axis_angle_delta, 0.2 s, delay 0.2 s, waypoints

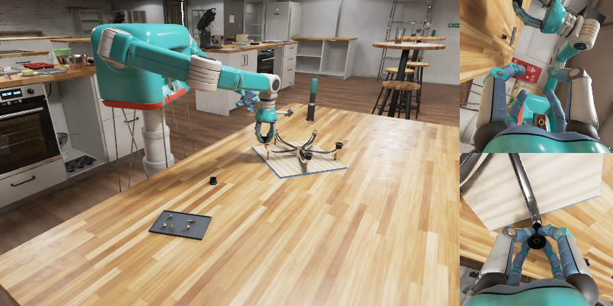R 514 -94 96, 0 0 -100, -57 -82 0, 17, tips 0 -12 122, 13 0 123, 0 19 123, -17 0 123. L 404 88 190, 0 -100 0, 93 0 37, 50, tips 0 32 123, 32 0 123, 0 -31 123, -32 0 123. Base. Camera 623 -1159 512, -21 89 -41, 97 23 0

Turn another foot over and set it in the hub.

right position: 0.5 0.2 -0.3; rotation: 0.99 0.15 0.00 0.2; gripper: 0.3; thumb: 0.0 0.7 -0.3; index: -1.3 0.3 -0.7; middle: 0.2 -1.8 -0.9; ring: 1.7 0.4 -0.9
left position: 0.0 0.0 0.0; rotation: -0.03 -0.99 -0.11 0.4; gripper: 4.9; thumb: 0.0 0.0 0.0; index: 0.0 0.0 0.0; middle: 0.0 0.0 0.0; ring: 0.0 0.0 0.0
base: -0.1 0.0 0.0
